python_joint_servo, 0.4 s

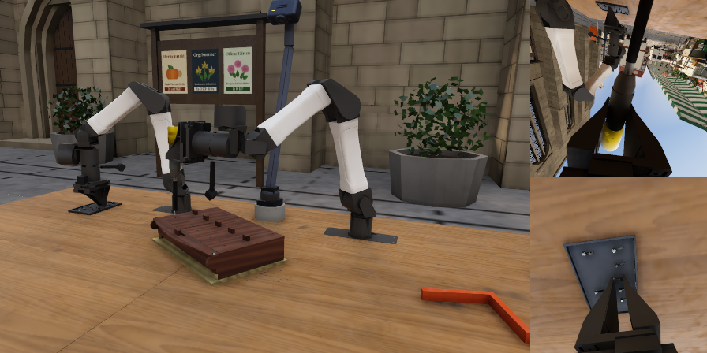R joints -66 10 118 52 90 -70, 138 -573 18, 0 0 -100, -8 100 0, 14. L joints 47 14 112 -38 36 0, 300 -154 229, -18 -98 2, 98 -18 2, 29. Camera 1119 433 368, -91 -37 -19, -38 93 1
right.servo_j([-1.147, 0.170, 2.060, 0.907, 1.572, -1.227])
right.gripper.move(0.014)
left.servo_j([0.813, 0.249, 1.947, -0.664, 0.631, 0.008])
left.gripper.move(0.029)

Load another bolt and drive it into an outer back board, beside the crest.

right.servo_j([-1.147, 0.181, 2.060, 0.907, 1.572, -1.229])
right.gripper.move(0.021)
left.gripper.move(0.024)
